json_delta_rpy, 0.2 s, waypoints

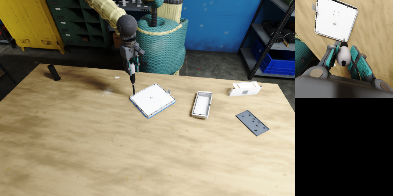R 596 189 232, -2 0 -100, 94 -35 -1, 33. Base. Camera 1134 634 750, -57 -37 -73, -54 84 -1

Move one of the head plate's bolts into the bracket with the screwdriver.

{"arm": {"position": {"x": -0.6, "y": -0.4, "z": -1.2}, "rotation": {"roll": 0.0, "pitch": 0.0, "yaw": 0.1}, "grip": 0.00}}
